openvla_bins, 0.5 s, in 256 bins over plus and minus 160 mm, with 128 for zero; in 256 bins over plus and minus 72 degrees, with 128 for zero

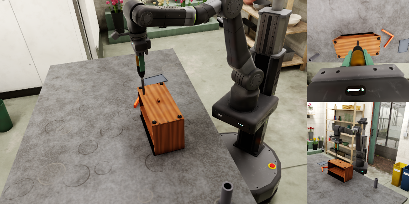R -51 -150 1054, 7 81 59, -25 -56 79, 32. Base. Camera 867, -8 -81 -59

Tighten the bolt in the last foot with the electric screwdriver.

145 180 66 128 128 128 0 128 128 128
